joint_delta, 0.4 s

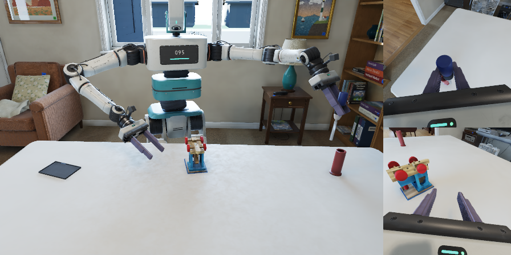R joints 63 67 -100 109 -19 -7 -87, 529 -189 95, 67 57 -48, 62 -78 -6, 60. L joints 89 48 -78 53 -118 60 -151, 733 524 291, 63 26 -73, 37 -93 -1, 30. Torso joints 372. Base. Camera 1511 -280 642, -89 22 -40, 24 97 0

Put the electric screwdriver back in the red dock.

R498501502500499501500500 L487454500366490440481470 B500500500
